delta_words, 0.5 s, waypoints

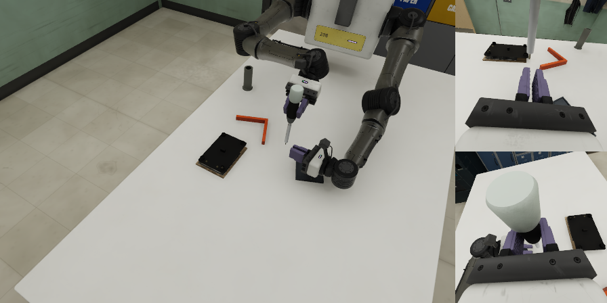R 196 605 711, -46 41 -78, -86 -1 51, 31. L 225 774 693, -80 6 59, 60 8 80, 9. Base. Camera 865, 0 74 67, 100 0 0

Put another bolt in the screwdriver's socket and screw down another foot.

R left 100 down 20 away 10 ccw 1 close 31 L right 14 down 4 away 2 tipnear 31 cw 10 tipright 1 open 1 B500500500
